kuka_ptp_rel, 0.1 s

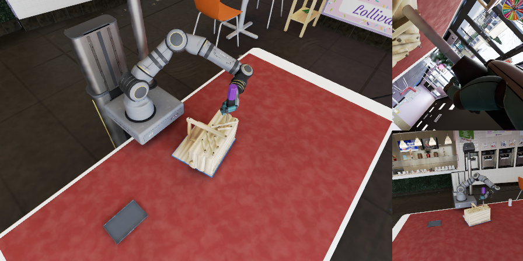R joints -82 52 -52 83 -37 92 24, 414 142 277, -35 -93 -11, 94 -34 -8, 0, tips 31 55 86, 16 29 61, 5 28 61. Torso joints 516. Base. Camera 761 -390 946, -40 46 -79, 74 67 1

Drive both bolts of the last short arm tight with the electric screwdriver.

PTP_REL {A1 -0.91, A2 -1.39, A3 -0.63, A4 2.65, A5 -0.69, A6 -1.03, A7 0.74}
